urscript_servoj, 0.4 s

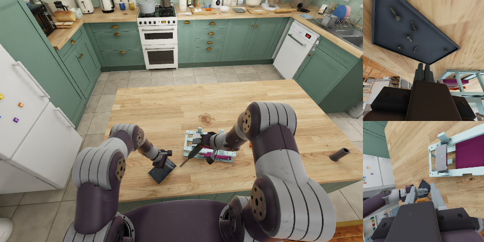R joints 10 1 69 93 106 35 -99, 441 -129 234, 48 48 -74, -5 -82 -57, 35. L joints -7 54 52 57 64 36 17, 415 24 38, -10 -52 -85, 94 -33 9, 6. Torso joints 803. Base. Camera 20 -7 915, 64 -6 -76, -9 -100 0
servoj([0.1720, 0.0127, 1.2036, 1.6289, 1.8491, 0.6140, -1.7195]) # right
rq_move(159) # right
servoj([-0.1306, 0.9499, 0.9150, 1.0022, 1.1170, 0.6220, 0.2993]) # left
rq_move(240) # left
set_torso([0.803])
set_base([0.000, 0.000, 0.0000])

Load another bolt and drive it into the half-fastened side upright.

servoj([0.1736, 0.0552, 0.9679, 1.7625, 1.5689, 0.5138, -1.4555]) # right
rq_move(185) # right
servoj([-0.2510, 0.9140, 0.8491, 1.0830, 0.7161, 0.4509, 0.2641]) # left
rq_move(234) # left
